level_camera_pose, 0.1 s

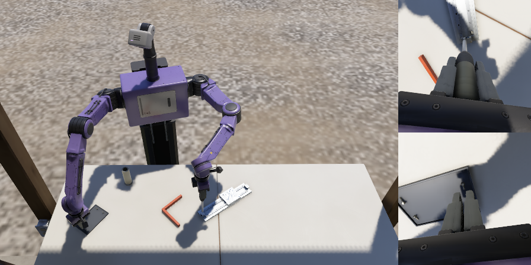R -595 1448 849, -6 100 6, -64 0 -77, 8. L -6 1295 921, 0 100 0, 23 0 -97, 29. Base. Camera 1486, -1 70 72, 100 2 0
R351862462494600506436500423008 L498824480500600500523500403029 B500500500

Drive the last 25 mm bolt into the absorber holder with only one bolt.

R351862462494600506436500423009 L498826480500600500522500403000
